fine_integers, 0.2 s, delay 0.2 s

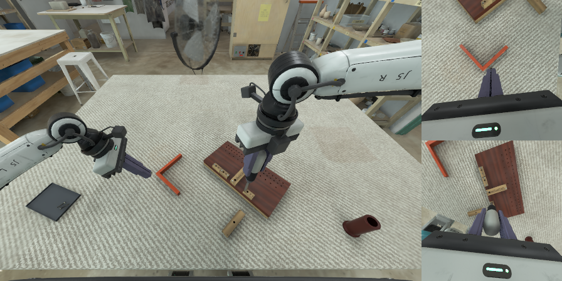R 372 -121 189, 0 0 -100, 34 -94 0, 34. L 416 228 82, 7 -38 -92, -97 -25 4, 2. Base. Head 0 48. Camera 148 0 554, 67 0 -74, 0 -100 0
37185,-12128,18945,30937,5443,16,3441,41648,22797,8196,22519,-17281,4229,157,0,0,0,4,8373

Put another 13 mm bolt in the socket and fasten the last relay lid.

37179,-12186,18667,30893,5422,-5,46,43492,13893,8833,21493,-16940,5435,0,2,-1,0,3,8379
